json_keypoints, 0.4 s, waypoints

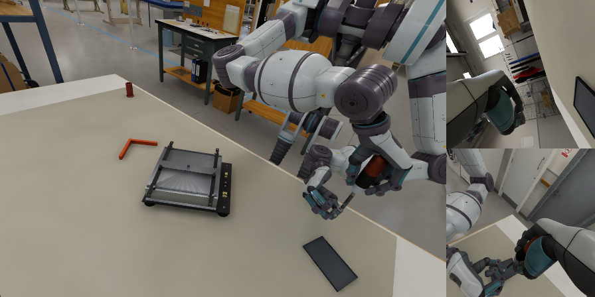R 528 259 310, -2 -1 -100, -31 95 0, 22, tips 22 35 153, 34 76 154, 9 79 154. L 532 262 164, 49 86 -14, -86 45 -23, 0, tips 24 -51 133, 28 -65 135, 9 -55 81. Base. Camera 1074 167 652, -68 -42 -60, -61 78 15
{"right": {"points": [530.2, 260.1, 430.3, 534.5, 239.1, 310.4, 521.4, 278.6, 310.2], "thumb": [21.5, 35.4, 153.3], "index": [34.5, 76.3, 154.1], "middle": [8.7, 78.6, 154.2]}, "left": {"points": [473.3, 158.8, 180.8, 523.6, 266.5, 161.7, 540.8, 257.4, 166.2], "thumb": [23.8, -50.6, 133.2], "index": [27.8, -65.2, 135.0], "middle": [9.0, -55.4, 80.7]}, "base": [0.0, 0.0, 0.000]}

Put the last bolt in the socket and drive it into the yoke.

{"right": {"points": [530.0, 260.2, 405.1, 531.9, 246.2, 285.2, 523.5, 271.6, 285.1], "thumb": [22.8, 60.4, 145.3], "index": [32.5, 66.7, 151.1], "middle": [8.6, 65.2, 148.2]}, "left": {"points": [473.1, 158.7, 180.6, 523.4, 266.4, 161.5, 540.6, 257.4, 166.1], "thumb": [24.0, -52.9, 131.9], "index": [28.6, -63.4, 133.1], "middle": [9.0, -55.5, 80.7]}, "base": [0.1, -0.1, 0.000]}
